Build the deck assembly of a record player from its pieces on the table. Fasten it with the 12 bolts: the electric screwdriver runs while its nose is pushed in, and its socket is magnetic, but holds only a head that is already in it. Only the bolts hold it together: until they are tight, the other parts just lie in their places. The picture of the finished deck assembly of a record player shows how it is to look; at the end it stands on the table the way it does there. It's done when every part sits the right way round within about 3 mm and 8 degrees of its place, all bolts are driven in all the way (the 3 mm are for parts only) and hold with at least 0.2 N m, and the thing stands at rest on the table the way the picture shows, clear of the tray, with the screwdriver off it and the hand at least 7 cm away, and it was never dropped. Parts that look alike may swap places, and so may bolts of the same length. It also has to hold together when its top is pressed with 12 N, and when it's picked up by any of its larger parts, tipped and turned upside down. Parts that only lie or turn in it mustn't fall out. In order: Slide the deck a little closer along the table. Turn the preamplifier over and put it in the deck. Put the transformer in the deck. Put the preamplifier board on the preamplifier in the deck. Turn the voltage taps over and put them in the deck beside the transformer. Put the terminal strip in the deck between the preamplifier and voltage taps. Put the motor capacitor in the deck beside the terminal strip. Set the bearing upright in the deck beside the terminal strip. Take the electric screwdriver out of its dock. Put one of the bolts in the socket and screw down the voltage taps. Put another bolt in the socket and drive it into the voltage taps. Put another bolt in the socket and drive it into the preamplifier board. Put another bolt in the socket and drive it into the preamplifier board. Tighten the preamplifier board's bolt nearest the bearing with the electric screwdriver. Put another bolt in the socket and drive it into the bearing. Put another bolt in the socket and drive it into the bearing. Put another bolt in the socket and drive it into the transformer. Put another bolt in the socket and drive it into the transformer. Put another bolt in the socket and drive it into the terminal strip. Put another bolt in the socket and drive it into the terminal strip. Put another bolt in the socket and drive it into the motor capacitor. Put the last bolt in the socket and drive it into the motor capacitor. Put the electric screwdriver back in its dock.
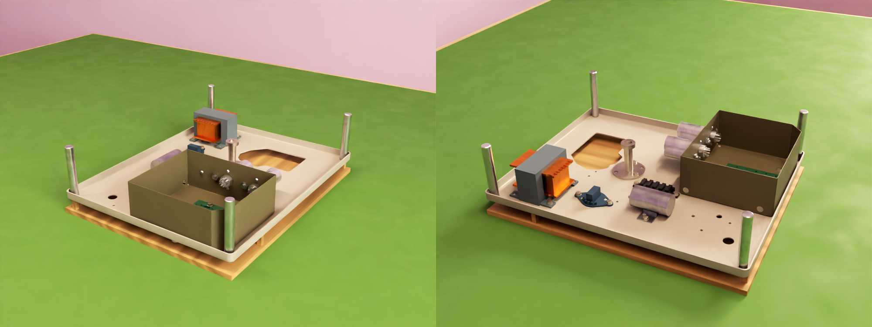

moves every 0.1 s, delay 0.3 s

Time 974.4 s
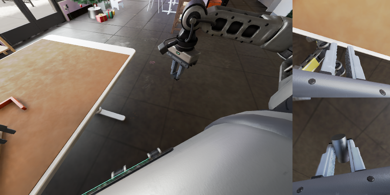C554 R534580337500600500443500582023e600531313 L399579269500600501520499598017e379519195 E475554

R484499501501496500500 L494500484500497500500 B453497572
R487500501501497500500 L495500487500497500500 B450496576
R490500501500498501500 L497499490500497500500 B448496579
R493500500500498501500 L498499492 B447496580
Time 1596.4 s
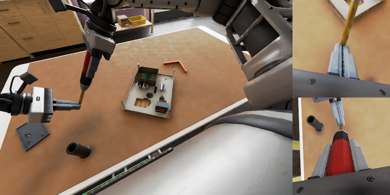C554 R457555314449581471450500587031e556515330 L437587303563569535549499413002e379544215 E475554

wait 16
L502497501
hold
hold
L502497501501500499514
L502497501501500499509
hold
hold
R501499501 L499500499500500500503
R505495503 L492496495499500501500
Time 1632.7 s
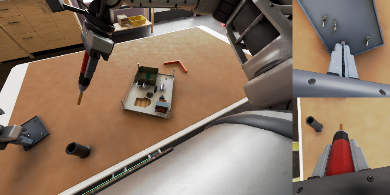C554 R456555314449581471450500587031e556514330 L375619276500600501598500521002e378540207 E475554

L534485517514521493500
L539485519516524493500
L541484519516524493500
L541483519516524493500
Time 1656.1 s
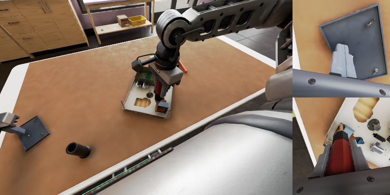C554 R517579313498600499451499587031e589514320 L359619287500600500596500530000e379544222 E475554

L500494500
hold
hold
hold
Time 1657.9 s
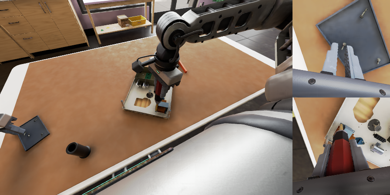C554 R517580313498600499451500587031e589515321 L361616286500600500600500504014e378542219 E475554

hold
hold
hold
hold
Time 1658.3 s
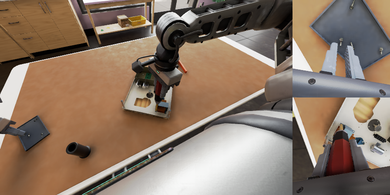C554 R517580313498600499450500587031e589515321 L362616285500600500600500493015e378542217 E475554

hold
R500506500
hold
hold
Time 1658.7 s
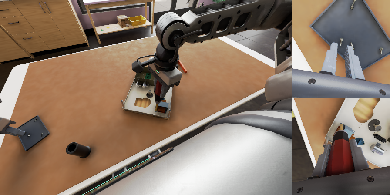C554 R517580313498600499450500587031e589515321 L362616285500600500600500493015e378542217 E475554

R501506500
R502506500
hold
hold
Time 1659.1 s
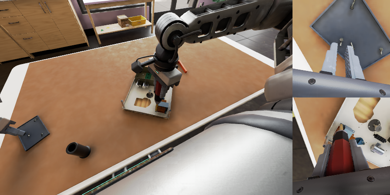C554 R517580313498600499450500587031e588515321 L362616285500600500600500493015e378542217 E475554

hold
hold
hold
R501506500
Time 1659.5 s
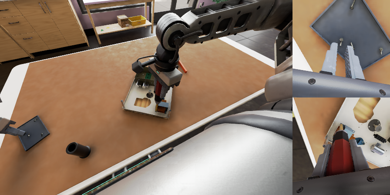C554 R517580313498600499450500587031e589515321 L362616285500600500600500493015e378542217 E475554

hold
R501507501
hold
hold
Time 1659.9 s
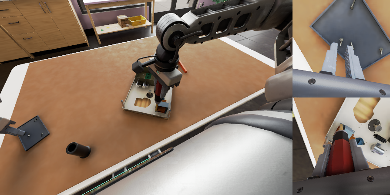C554 R517581313498600499450500587031e589515321 L362616285500600500600500493015e378542217 E475554

R501507500
hold
R501507500
hold
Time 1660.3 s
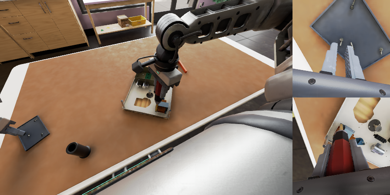C554 R517581313498600499450500587031e589515321 L362616285500600500600500493015e378542217 E475554

hold
R501508500
hold
hold
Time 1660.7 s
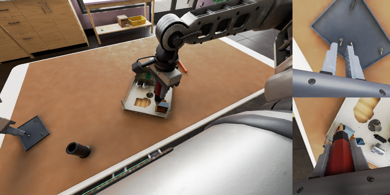C554 R517581313498600499450500587031e588515321 L362616285500600500600500493015e378542217 E475554

hold
hold
hold
hold
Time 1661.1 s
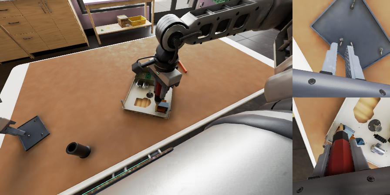C554 R517581313498600499450500587031e588515321 L362616285500600500600500493015e378542217 E475554

R500508500
hold
hold
hold
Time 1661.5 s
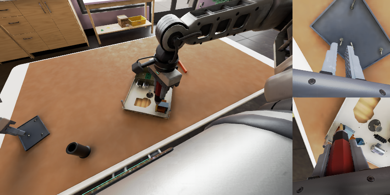C554 R517581313498600499450500587031e588515321 L362616285500600500600500493015e378542217 E475554

hold
hold
hold
hold
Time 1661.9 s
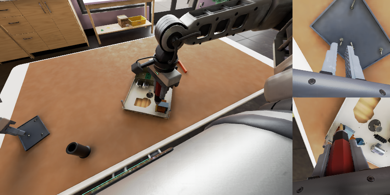C554 R517581313499600499451500587031e588515321 L362616285500600500600500493015e378542217 E475554

hold
hold
hold
hold
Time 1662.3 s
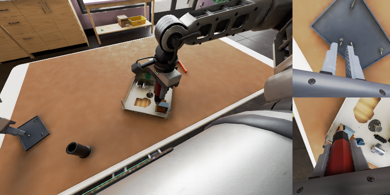C554 R517581313499600499450500586031e588515321 L362616285500600500600500493015e378542217 E475554

hold
hold
hold
hold
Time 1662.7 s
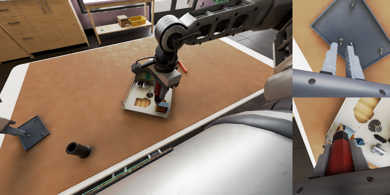C554 R517581313499600499450500587031e588515321 L362616285500600500600500493015e378542217 E475554

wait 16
L500501501500500500485
R501503500 L500504504
R501498500 L499508507
R501492500 L499508507
R502487500e503492497 L500507504
R501476500 L500504500
R499467501 L500503499
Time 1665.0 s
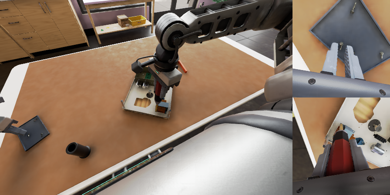C554 R517580313498600499451500587031e589515321 L362618287500600500600500493000e379543220 E475554

R494462502499500501500 L500501501
R486461502498500503500 L500501503
R473464502496500507500 L500501503
R461467502495500511500e482486505 L499502504
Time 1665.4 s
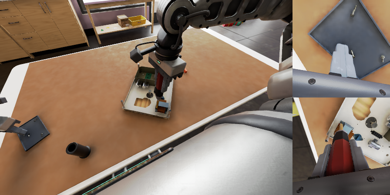C554 R516568313498600498451501587031e589510319 L361619287500600500600500493000e379543220 E475554

R451475503493500514500 L499502504
R445485503491500516500 L500502504
R443493503490500517500 L500501503
R443494503491500517500e474508511
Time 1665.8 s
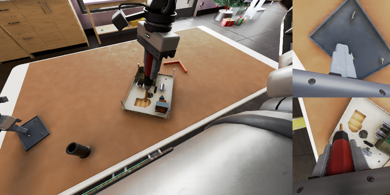C554 R501554314484598491451500587031e581505322 L361620289500600500600500493000e379544222 E475554

R443494503491500517500 L500498500
R442495503491500516500 L501494500
R449500501493501513500 L500493501
R459505499496501509500
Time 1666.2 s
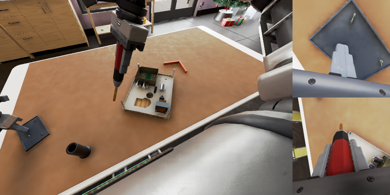C554 R477551316461589478450500587031e570508327 L361619289500600500600500493000e379544223 E475554

R471510496498500505500 L500499500
R480513494499500503500e485504502
R490510495
R497504498
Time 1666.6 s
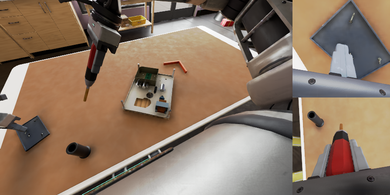C554 R458554315450581471450500587031e558513330 L362618290500600500600500493000e379543222 E475554

hold
hold
hold
hold
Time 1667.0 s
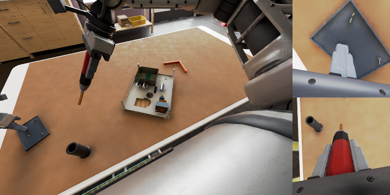C554 R456556314449581471451500587031e556513330 L362618290500600500600500493000e379543222 E475554

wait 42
L500500499500500500516
L500498495500497500500
L500495490500493500500
L500495490500494500500
hold
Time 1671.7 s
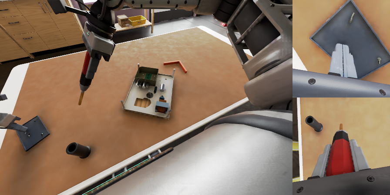C554 R456556314449581471451500587031e556513330 L362618289500600500600500494016e379543222 E475554

hold
hold
hold
hold
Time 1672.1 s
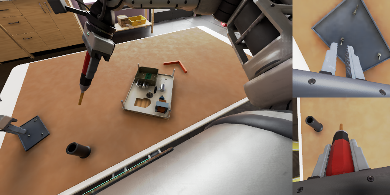C554 R456556314449581471451500587031e556513330 L362616286500600500600500500016e378542219 E475554

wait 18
L500500500500499500495
L500504500
L500509499
L500510499
L500508499
L500507500
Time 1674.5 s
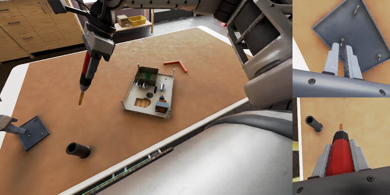C554 R456556314449581471451500587031e556513330 L361617286500600500600500501011e379543219 E475554

L500507500500501500503
hold
L500502500500500500496
L500502500500500500486
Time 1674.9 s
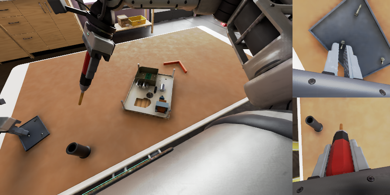C554 R456556314449581471451500587031e556513330 L361621286500600500600500500011e379544220 E475554

hold
hold
hold
hold
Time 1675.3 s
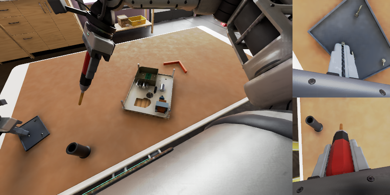C554 R456556314449581471451500587031e556513330 L361621286500600500600500500002e379544220 E475554

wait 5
L500501499
L501495499
L503486500501501499500
L510481503504504498500
L520483506506509496500
L533486508510514494500
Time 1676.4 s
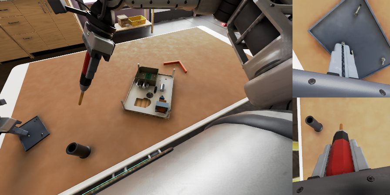C554 R456556314449581471451500587031e556513330 L362619286500600501600500499002e379543219 E475554

L541487510513517492500
R500499499 L546486510514518491500
L547485511514519491500
L546485511514519492500
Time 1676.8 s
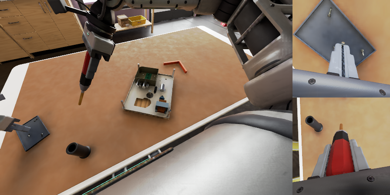C554 R456556314449581471451500587031e556513330 L374612289509599513598493480002e378541212 E475554

L545484510515519492500
L546484509515519491500e500497494
L546483509514519491500
L546483509514519491500
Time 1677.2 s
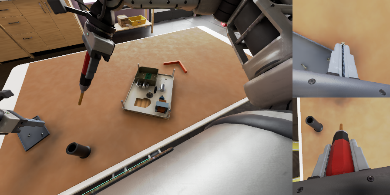C554 R456556314449581471451500587031e556513330 L394606294527592528587489452002e378541208 E475554

L547483509514520491500
L546483509514519492500
L544483508514518492500
L537484507511515493500
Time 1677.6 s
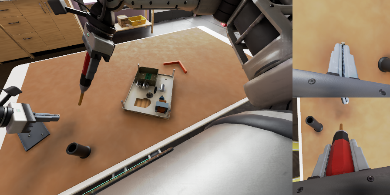C554 R456556314449581471451500587031e556513330 L416598298550579536566493425002e378542208 E475554

L527486506507510495500
L519487505504505498500
L513487504502502499500
L507491503
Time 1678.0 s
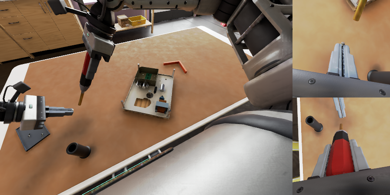C554 R456556314449581471451500587031e556513330 L429592300563569536551499414002e379545211 E475554

hold
hold
L500500499
hold
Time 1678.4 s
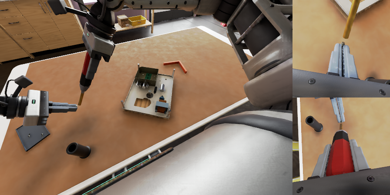C554 R456556314449581471451500587031e556513330 L433589302564568536549500413002e379545213 E475554

hold
L500500500
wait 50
L501500500
L503500501
L505500502
L505501502
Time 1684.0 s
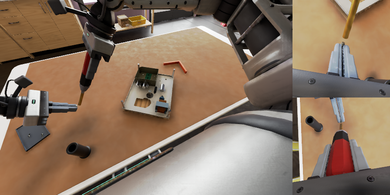C554 R456556314449581471451500587031e556513330 L433589302564568536549500413002e379545213 E475554

L504501501
L503500500
hold
L501498500
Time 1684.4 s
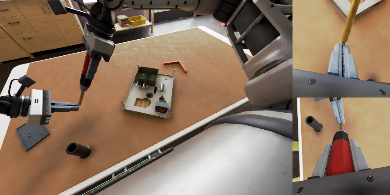C554 R456556314449581471451500587031e556513330 L435589302564568536549500413002e379545214 E475554

L501498500
L502497501
L502496502
L503494502
